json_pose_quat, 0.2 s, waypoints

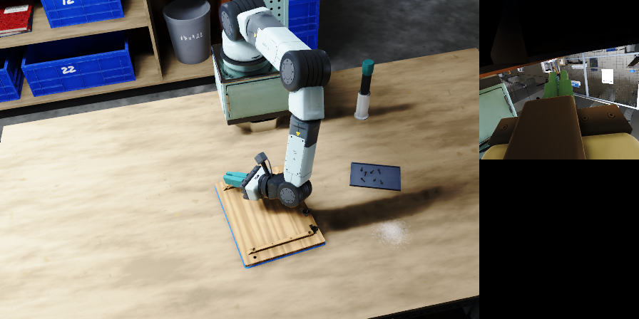R 330 -157 60, -65 -71 -28, 74 -68 1, 6. Camera 1352 -247 1173, -70 9 -71, 18 98 -6
{"arm": {"position": [0.330, -0.157, 0.060], "rotation": [0.243, 0.733, 0.320, -0.549], "gripper": 0.006}}

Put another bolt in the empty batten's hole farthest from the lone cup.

{"arm": {"position": [0.332, -0.133, 0.072], "rotation": [0.234, 0.754, 0.327, -0.520], "gripper": 0.000}}
